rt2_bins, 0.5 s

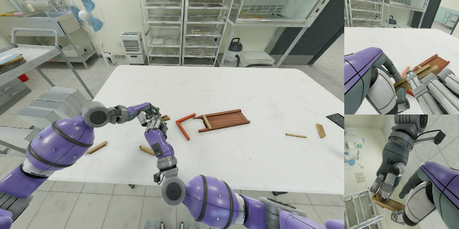R 427 45 950, 98 -16 -15, 22 65 73, 16, tips 15 25 125, 15 69 126, 7 43 74, -10 40 66. L 449 55 918, -19 -69 -70, -95 31 -4, 2, tips 17 -34 106, 18 -57 108, 6 -45 63, -10 -43 56. Base. Head 0 50. Camera 164 0 1307, 64 0 -77, 0 -100 0

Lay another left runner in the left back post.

0 134 127 127 128 128 128 212 128 128 128 128 128 128 128 128 128 128 128 128 128 128 128 128 128 128 255 128 128 128 128 128 128 128 128 128 128 128 128 128 128 128 128 128
